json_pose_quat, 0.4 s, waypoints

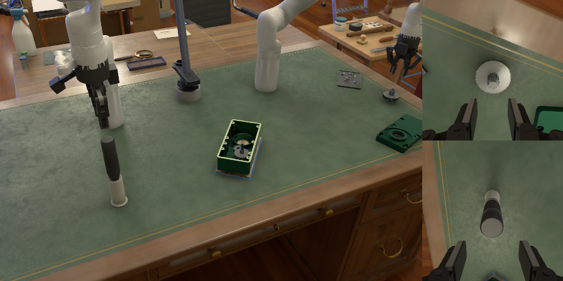R 475 -401 302, 0 0 -100, -100 0 0, 54. L 359 728 138, 0 0 -100, 93 36 0, 32. Camera 1319 -482 829, -73 32 -60, 40 91 0
{"right": {"position": [0.475, -0.401, 0.302], "rotation": [0.001, 0.707, -0.708, 0.002], "gripper": 0.054}, "left": {"position": [0.359, 0.728, 0.138], "rotation": [0.001, -0.564, -0.826, 0.001], "gripper": 0.032}}

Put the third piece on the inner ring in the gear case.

{"left": {"position": [0.362, 0.727, 0.057]}}
